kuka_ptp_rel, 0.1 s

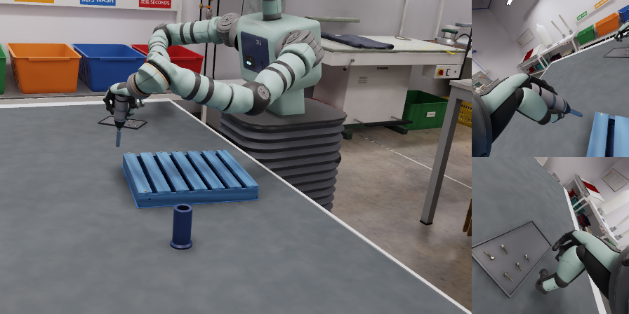R joints 63 68 -68 125 70 -109 141, 481 -255 45, 0 1 -100, 86 -51 0, 29, tips 13 11 90, 13 68 91, 6 37 62. L joints 65 41 -4 54 116 -100 -9, 663 256 185, -3 -39 -92, -65 71 -27, 26, tips 13 -18 104, 21 -56 105, 5 -57 105. Torso joints 185. Base. Camera 1028 1533 567, -46 -82 -35, -88 46 9

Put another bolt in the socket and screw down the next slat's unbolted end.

R: PTP_REL {A1 -0.22, A2 0.30, A3 0.08, A4 0.00, A5 -0.30, A6 0.56, A7 -0.35}
R: GRIP(28.8)
L: PTP_REL {A1 0.00, A2 -0.06, A3 -0.14, A4 0.39, A5 -0.18, A6 0.12, A7 0.32}
L: GRIP(10.9)
